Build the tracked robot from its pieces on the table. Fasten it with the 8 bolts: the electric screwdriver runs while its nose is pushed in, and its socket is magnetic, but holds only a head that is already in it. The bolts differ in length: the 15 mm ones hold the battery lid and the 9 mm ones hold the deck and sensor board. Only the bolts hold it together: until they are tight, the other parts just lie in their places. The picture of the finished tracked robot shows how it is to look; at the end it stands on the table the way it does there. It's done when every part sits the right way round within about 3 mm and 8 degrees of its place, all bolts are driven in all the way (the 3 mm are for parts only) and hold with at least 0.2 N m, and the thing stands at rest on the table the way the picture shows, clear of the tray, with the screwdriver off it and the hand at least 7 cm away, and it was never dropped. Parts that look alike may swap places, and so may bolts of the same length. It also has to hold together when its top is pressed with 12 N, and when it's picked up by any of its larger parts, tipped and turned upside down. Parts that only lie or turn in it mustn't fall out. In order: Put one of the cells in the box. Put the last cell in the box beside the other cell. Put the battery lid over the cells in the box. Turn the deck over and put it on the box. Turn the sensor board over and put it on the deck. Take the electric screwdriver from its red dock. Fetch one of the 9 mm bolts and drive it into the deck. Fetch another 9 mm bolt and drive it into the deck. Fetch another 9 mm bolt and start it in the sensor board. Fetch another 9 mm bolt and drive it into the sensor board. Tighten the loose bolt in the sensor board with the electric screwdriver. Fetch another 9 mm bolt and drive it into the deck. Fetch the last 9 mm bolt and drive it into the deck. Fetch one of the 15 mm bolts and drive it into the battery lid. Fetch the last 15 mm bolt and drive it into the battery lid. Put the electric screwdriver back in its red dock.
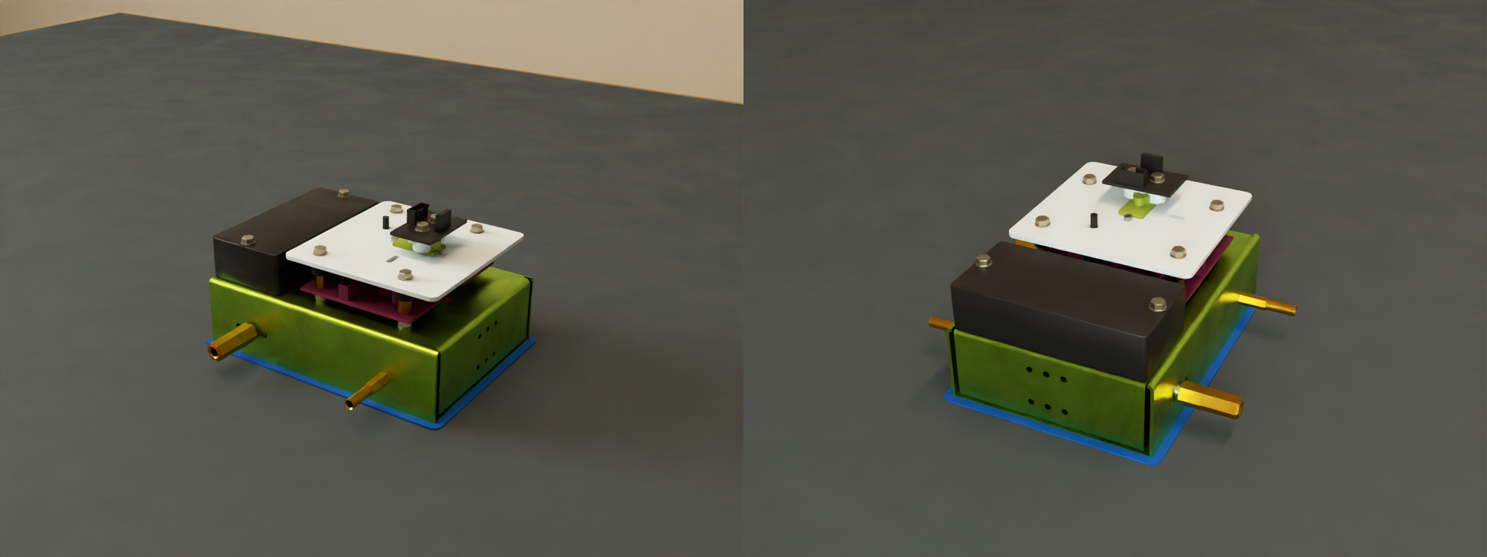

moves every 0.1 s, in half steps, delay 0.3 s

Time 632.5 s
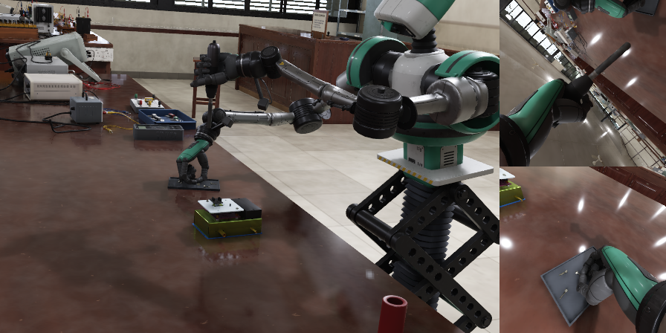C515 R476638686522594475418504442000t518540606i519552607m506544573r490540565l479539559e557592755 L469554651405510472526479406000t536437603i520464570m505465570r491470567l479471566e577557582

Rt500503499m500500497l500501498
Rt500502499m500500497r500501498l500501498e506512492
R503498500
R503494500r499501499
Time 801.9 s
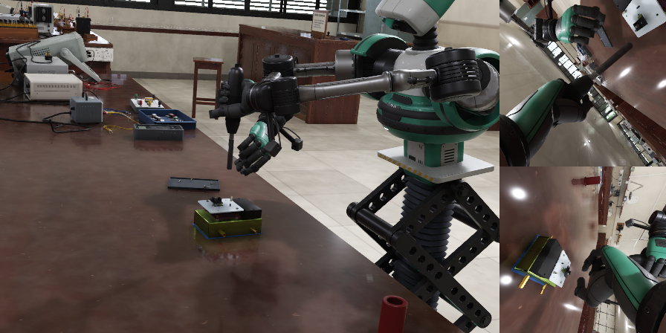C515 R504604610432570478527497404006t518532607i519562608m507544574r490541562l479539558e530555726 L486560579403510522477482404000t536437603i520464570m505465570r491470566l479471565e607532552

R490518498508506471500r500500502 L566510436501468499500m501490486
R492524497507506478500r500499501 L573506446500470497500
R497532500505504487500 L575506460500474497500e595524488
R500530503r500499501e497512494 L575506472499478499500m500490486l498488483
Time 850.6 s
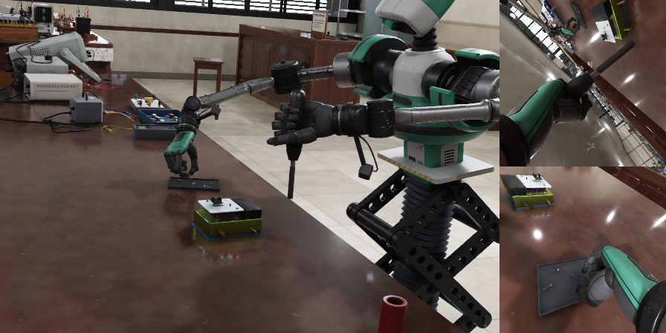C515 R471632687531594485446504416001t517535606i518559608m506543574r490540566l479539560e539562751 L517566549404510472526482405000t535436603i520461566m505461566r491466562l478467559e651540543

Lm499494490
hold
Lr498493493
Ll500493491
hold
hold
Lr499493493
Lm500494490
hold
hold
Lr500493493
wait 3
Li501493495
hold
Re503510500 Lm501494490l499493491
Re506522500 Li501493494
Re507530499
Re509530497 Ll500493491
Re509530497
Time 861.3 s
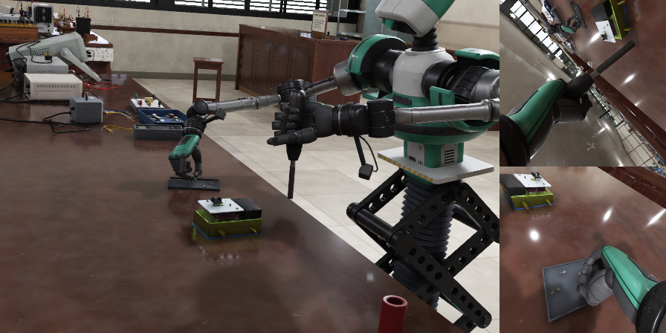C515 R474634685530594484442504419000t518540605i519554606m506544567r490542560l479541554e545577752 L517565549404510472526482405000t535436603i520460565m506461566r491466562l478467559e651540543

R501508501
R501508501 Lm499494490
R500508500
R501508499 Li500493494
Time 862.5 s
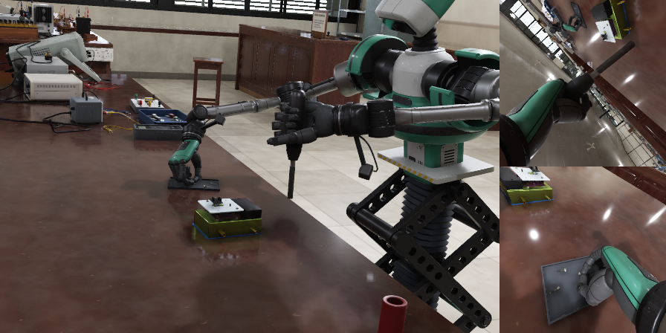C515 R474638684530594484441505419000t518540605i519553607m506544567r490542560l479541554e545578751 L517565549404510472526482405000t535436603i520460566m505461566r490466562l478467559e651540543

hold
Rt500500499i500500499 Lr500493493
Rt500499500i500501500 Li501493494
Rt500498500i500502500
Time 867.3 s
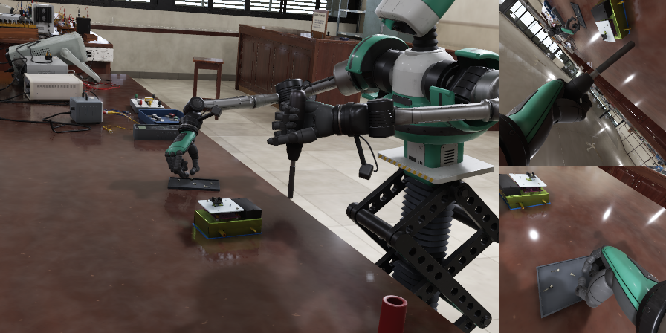C515 R471632687530594484441505419002t517534606i518560608m506543574r490540566l479539560e544576750 L517565549404510472526482405000t535436603i520460566m505461566r491466561l478467559e651540543

Lr499493493
hold
Lm500494490
hold
Lr500493493l500493491
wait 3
R501500499
R504502496
R507504496500502500500 Lm501494490
R507504496500504500500
R509504495500504500500
R509504495500504500500 Ll500493491
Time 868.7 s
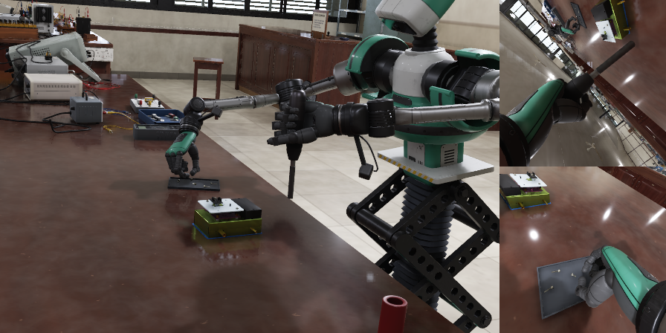C515 R472633686530594484441505419002t517534606i518560608m506543574r490540566l479539560e544577751 L517565549404510472526482405000t535436603i520460566m505461566r491466562l478467559e651540543

R507506496
R507506496500502500500 Lr499493493
R507506496500502500500 Lm500494489
R504508499
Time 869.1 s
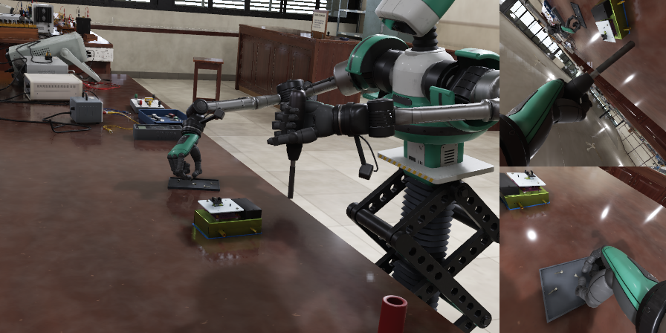C515 R473634685529594483439505421002t517534606i518560608m506543574r490540566l479539560e545577752 L517565549404510472525482405000t535436603i520460566m506461566r491466562l478467559e651540543

R503510500500502500500
R503510500 Lm499494490
R503510500 Ll500493490
R501510499
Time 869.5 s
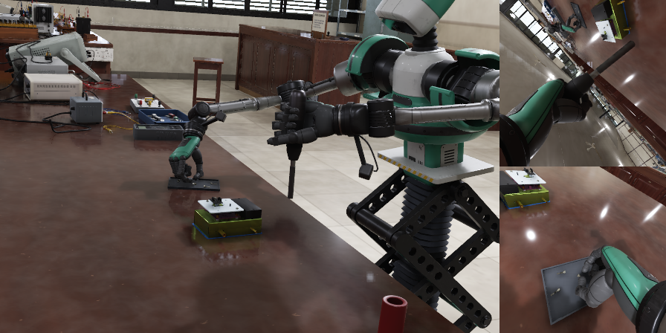C515 R474636684529594483438505422002t517534606i518560608m506543574r490540566l479539560e546578752 L517565549404510472526482405000t535436603i520460566m506461566r491466562l478467559e651540543

R500510500
R500510500 Lr498493493
R501498501
Ri500501502
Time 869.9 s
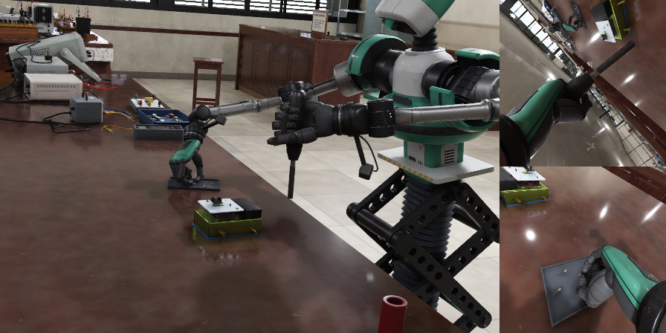C515 R474637684529594483438505422002t517534606i518559607m506543574r490540566l479539560e546578752 L517565549404510472526482405000t535436603i520460566m505461566r491466562l478467559e651540543

hold
Ll500493491
Lr499493493
hold
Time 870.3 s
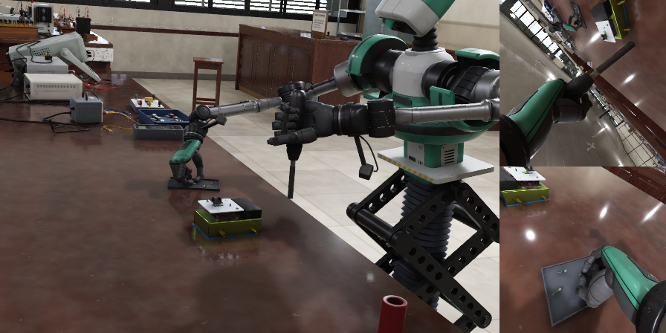C515 R474637684529594483438505422002t518534606i518559607m506543574r490540566l479539560e546579752 L517565549404510472525482405000t535436603i520460566m505461566r490466562l478467559e651540543

Ri499500500
Rt500501500i500499500 Lm500494489r500493493
Rt500503499i500497499m500500498r500500498l500500498
R500502503m500500497r500500497
Rm500500497r500500497l501500497
Rt500502499i500499499m500500497r500500497
Rt500501500i500499500m500500497r500500497l500500498
R500500500t500501500i500499500m500500497r500501498l500501498
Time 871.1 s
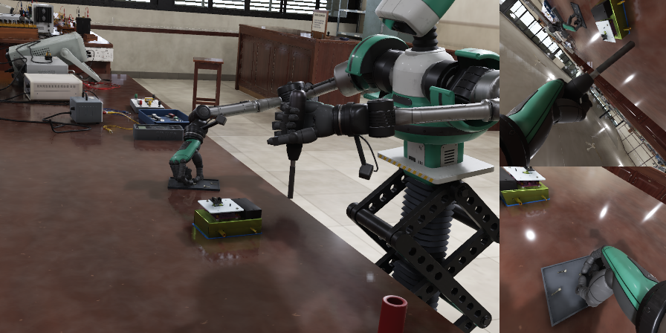C515 R474637684529594483438505422000t518536605i519557607m507543573r490540564l479539558e546579752 L517565549404510472526482405000t535436603i520460566m505461566r491466562l478467559e651540543

R500502500m500500497r500501498 Lm501494490
Rt500501500i500499500m500501498l500501499
Rt500501500r500501499l500501499
Rt500501500
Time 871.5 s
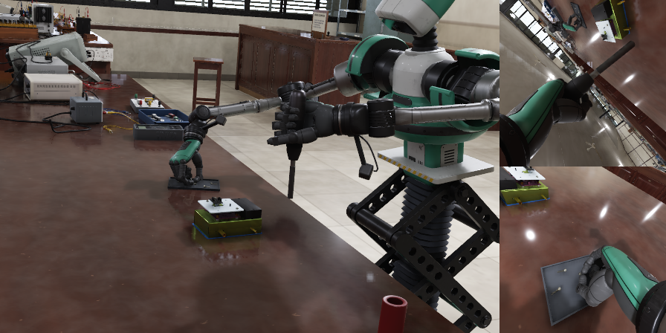C515 R474638684529594483438505422000t518538605i519555606m507543568r490541560l479540555e546579752 L517565549404510472526482405000t535436603i520460566m505461566r491466562l478467559e651540543

Rt500501500
Rt500501500i500499501 Lm500494490
Lr499493492
Rt500501500
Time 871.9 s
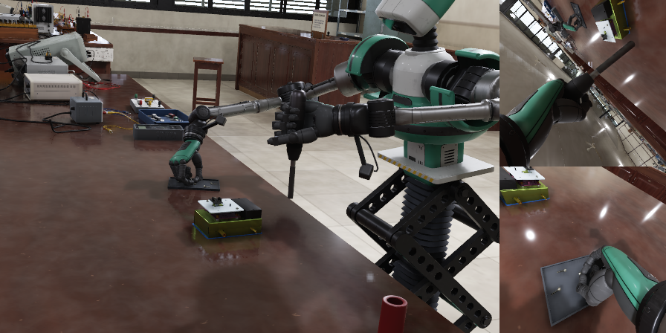C515 R474638684529594483438505422000t518539605i519554606m507544567r490542559l479541554e546579752 L517565549404510472526482405000t535436603i520460566m506461566r491466562l478467559e651540543

Ri500499500 Lm499494490
Rt500502500
hold
Lr498493493
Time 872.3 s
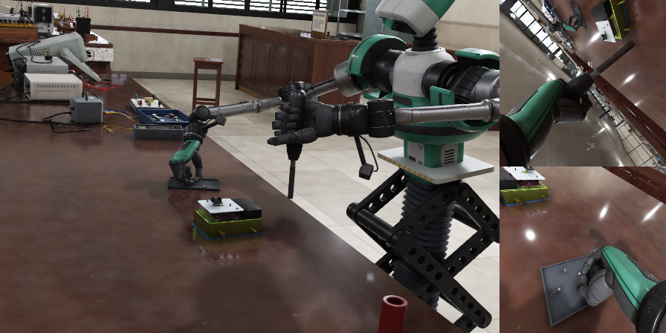C515 R474638684529594483438505422000t518539605i519553606m507544567r490542559l479541554e546579752 L517565549404510472526482405000t535436603i520460566m506461566r491466561l478467559e651540543

hold
Ri500498500
Lr499493493
R503498500
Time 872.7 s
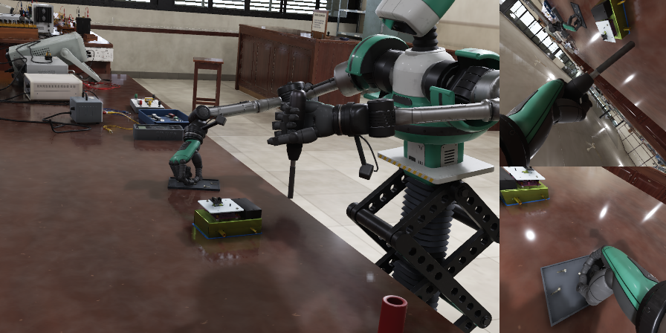C515 R474638684529594483438505422000t518540606i519554607m507544567r490542559l479541554e546579752 L517565549404510472526482405000t535436603i520460566m505461566r490466561l478467559e651540543

R503494500
R500488500t500502499
R499482501
R500480500 Lm500494490
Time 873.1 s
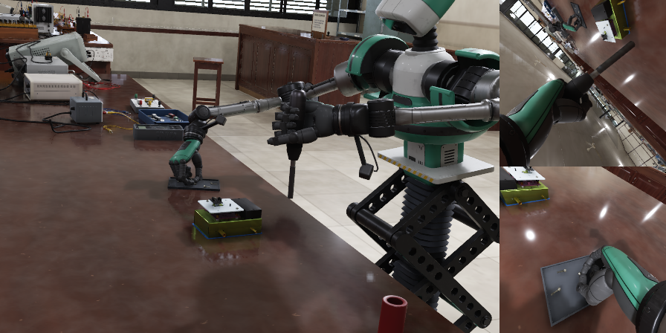C515 R474638684529594483438505422000t518540606i519553607m507544567r490542559l479541554e546579752 L517565549404510472526482405000t535436603i520460566m505461566r490466561l478467559e651540543

R503482500
R501488501 Lr500493493
Rm500500501
hold
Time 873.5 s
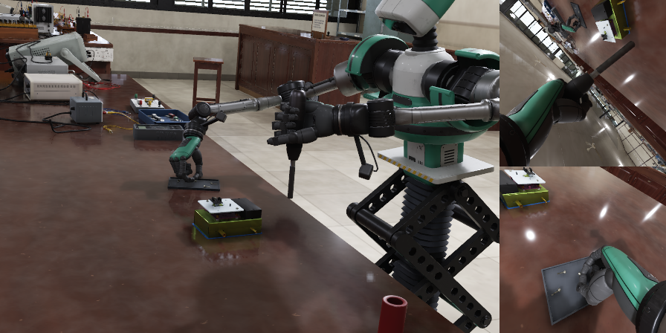C515 R474635684529594483438505422000t518540606i519553607m507544567r490542559l479541554e546578753 L517565549404510472525482405000t535436603i520460566m505461566r490466561l478467559e651540543

R501500499
Lm501494489
hold
Lr499493493
hold
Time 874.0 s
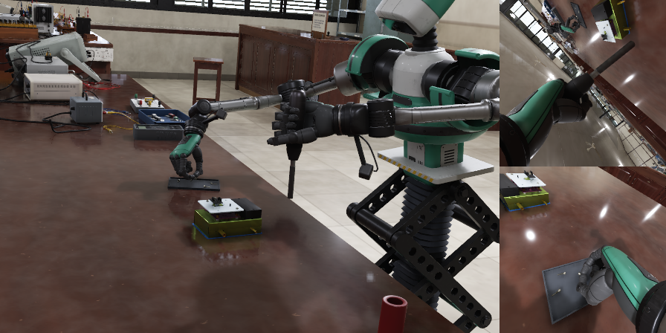C515 R474633684529594483438505422000t518540606i519553607m507544568r490542559l479541554e546577753 L517565549404510472526482405000t535436603i520460566m505461566r491466561l478467559e651540543

hold
Lm500494490
hold
hold
hold
Lm499494490
hold
hold
Li500493493
Rt500502499
hold
Ll500493492
hold
Lr498493493
hold
Li501493494m500494490
Lr499493493l500493491
hold
hold
hold
hold
Lm501494489r500493493
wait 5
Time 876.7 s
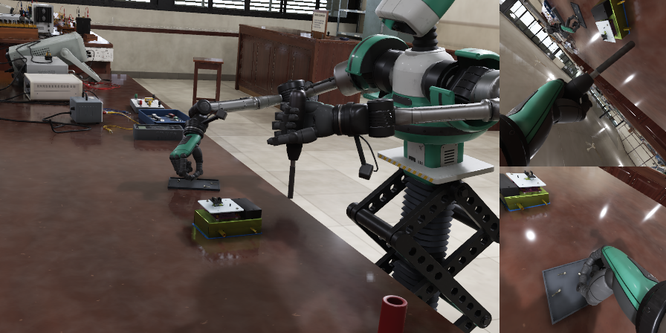C515 R474633684529594483438505422000t518540606i519553607m507544568r490542559l479541554e546577753 L517565549404510472526482405000t535436603i520460566m506461566r491466562l478467559e651540543

Lm500494490r499493493
hold
Ri500499500
hold
R500492500 L498496507m499494490
R500476500i500498499 L492494524
R497462497499500499500t500502499 L483490543
R489456494493502495500 L472488564501500499500
R475460485488506492500 L466486578
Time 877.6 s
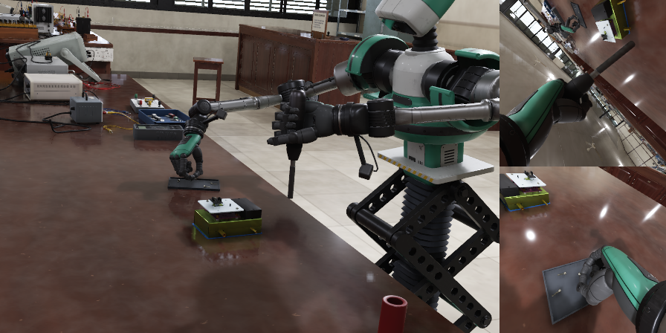C515 R474632684529594483438505422000t518540606i519553608m507544568r490542559l479541554e546577754 L516565550404510472526482405000t535436603i520460566m505461566r491466562l478467559e650539543

R460472474481508488500 L463484586
R454480469477510484500 L461484588501500499500
R460482469475510485500 L458484588
R469482472475512485500 L458484588
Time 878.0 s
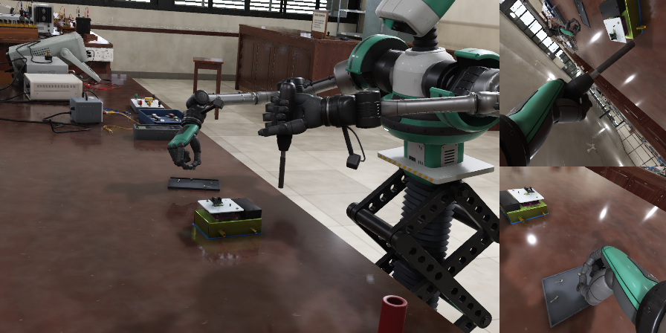C515 R471624682532592476436503423000t517540606i519553608m507544568r490542559l479541554e543576748 L510563564404510472526482405000t535436603i520460566m505461566r491466562l478467559e642535543

R478484477475512485500 L460486589503500500500
R487484480475510485500 L461484591m500494489
R492482483475510485500 L461482588r498493493
R495484483475512485500 L460480586l500493490
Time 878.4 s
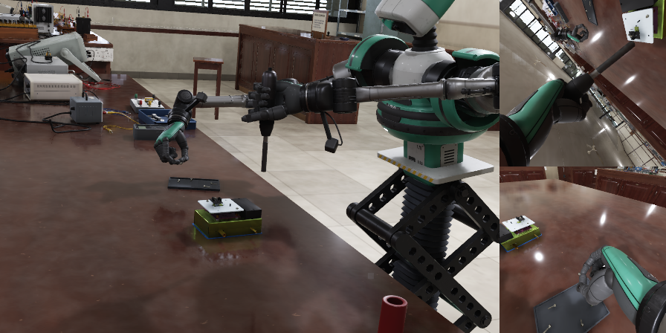C515 R463620674540581457430497429000t517540606i519553608m507544568r490542559l479541554e538576737 L501560582405510472526483405000t535436603i520460566m505461566r491466562l478467559e628531545

R499484484475512485500 L460482586
R503484483475512485500 L460484589m501494490r499493493
R505484485475512485500 L460484589501500499500
R508484485474510483500 L461482591503500500500
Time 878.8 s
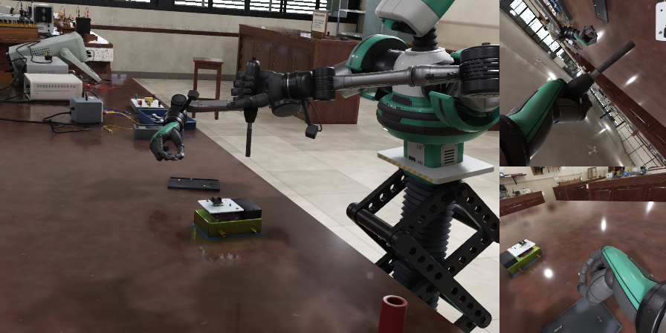C515 R461616670545566440424493436000t517540606i519553608m507544568r490542559l479541554e538577733 L492557601405510472526484405000t535436603i520460566m505461566r490466561l478467559e613526551

R509482486474510483500 L461480591
R508484488475512485500 L460480589
R506484486475512485500e515520510 L458478588
R510484485474510483500 L460478586m500494490
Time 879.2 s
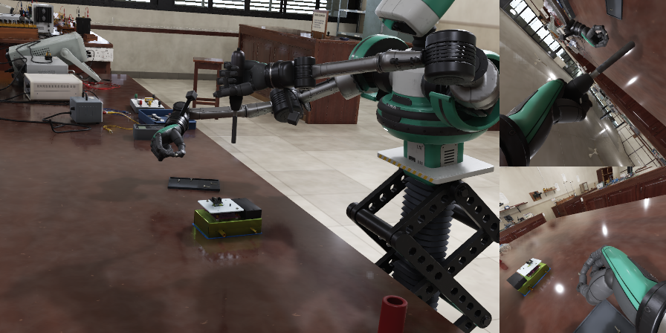C515 R462612666546551427419491442000t517540606i519553608m507544568r490542559l479541554e540580733 L485554617405510472526484405000t535436603i520460566m506461566r490466561l478467559e602523558

R513484485472510485500 L463480586r500493493
R516486485472512485500 L467486579503502500500
R517484487475512485500 L475496561l500493491
R522484488475510485500 L483508538
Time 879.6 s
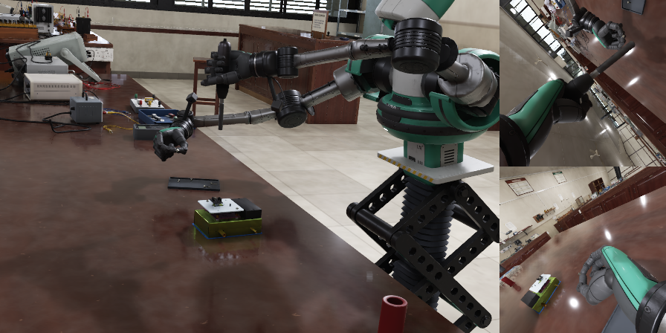C515 R464608663544531416413491451000t517540606i519553608m507544568r490542559l479541554e543585735 L476550636405510472526485405000t535436603i520460566m506461566r490466561l478467559e589519572

R527484491475510485500 L494518514e487512515
R537486493474510483500 L500518503
R547486498474510483500 Lm499494490
R555486498474510483500 L501500499
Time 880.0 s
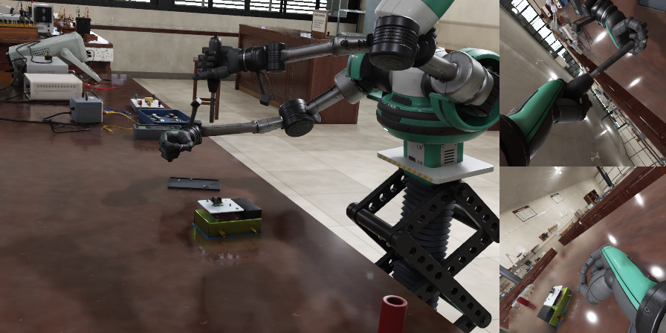C515 R467604660539510409409492460000t517540606i519553608m507544568r490542559l479541554e549592737 L470550650404510472526486405000t535436603i520460566m506461566r491466561l478467559e581520583

R559482499475510485500t501502499
R555480495478508488500
R539476486485506492500e544528500 Lr499493493
R523476478 Lm500494490
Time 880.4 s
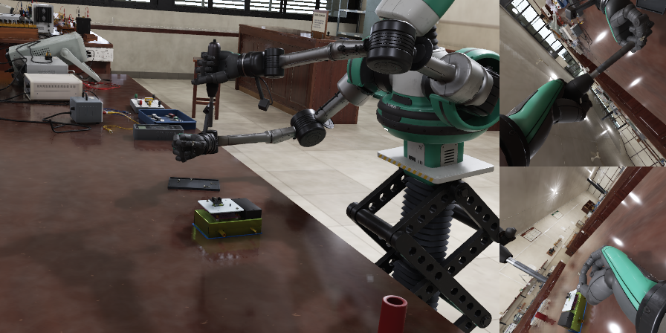C515 R476601659532489406405497468000t517540606i519553608m507544568r490542559l479541554e561601742 L470553650404510473526486404000t535436603i520460566m505461566r491466561l478467559e580522583

R512478472496500498500
R507482478
hold
hold
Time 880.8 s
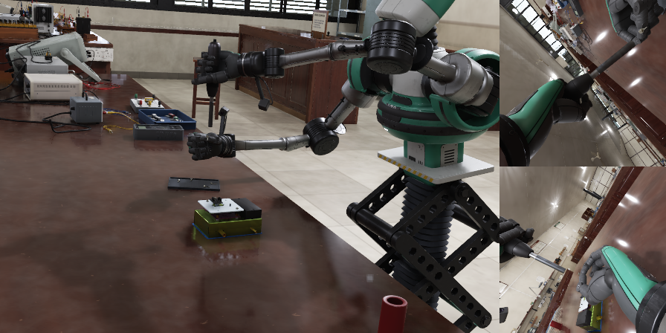C515 R484596656526476406404500473000t518540606i519553608m507544568r490542559l479541554e570606744 L470553650404510473526486404000t535436603i520460566m505461566r491466561l478467559e580522583

R500500500
hold
hold
hold
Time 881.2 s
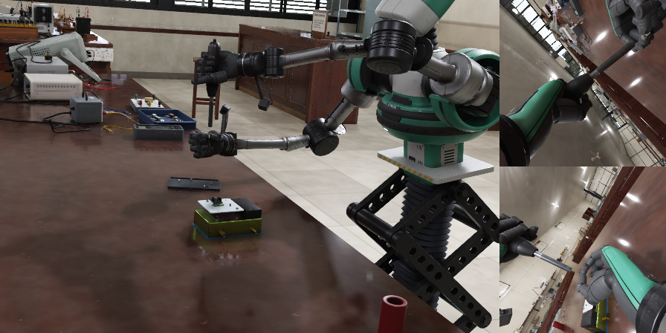C515 R485594653526475407404500473000t518540606i519553608m507544568r490542559l479541554e570607743 L470553650404510473526486404000t535436603i520460566m505461566r491466561l478467559e580522583

hold
hold
hold
Lr499493494
Lm501494490
hold
hold
Lm500494490
Ll500493492
hold
hold
Lr499493493
hold
hold
hold
hold
hold
Lm499494490
hold
hold
Ll500493491
Li501494493m500494490
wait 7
Li500493494
hold
hold
hold
Lm501494490
hold
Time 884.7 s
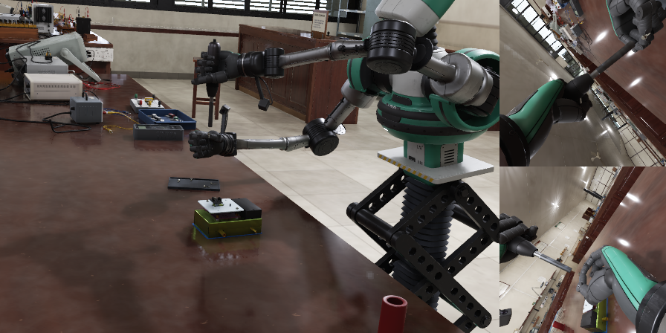C515 R485594653526475407404500473000t518540606i519553608m507544568r490542559l479541554e570607743 L470553650404510473526486404000t535436603i520460566m506461566r490466562l478467559e580522583

hold
Ri500499500 Lm500494490
hold
hold
Rt500503498i500498499 Ll499494491
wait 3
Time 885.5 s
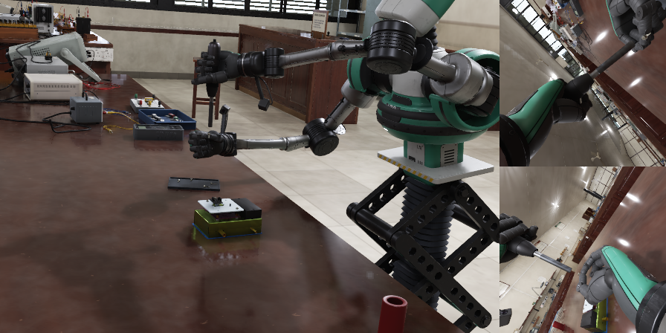C515 R485594653526475407404500473000t518540606i519553608m507544568r490542559l479541554e570607743 L470553650404510473526486404000t535436603i520460566m506461566r490466562l478467559e580522583

Ll500493491
hold
hold
Ll500493490
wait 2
Lm499494490
hold
Rt501502499
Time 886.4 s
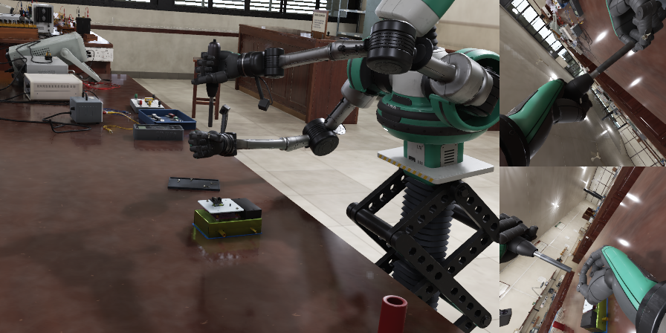C515 R485594653526475407404500473000t517541606i519553608m507544568r490542559l479541554e570607743 L470553650404510473526486404000t535436603i520460566m505461566r490466561l478468558e580522583

hold
Lm500494490
Li501494493
hold
Lr500493493l501493491
hold
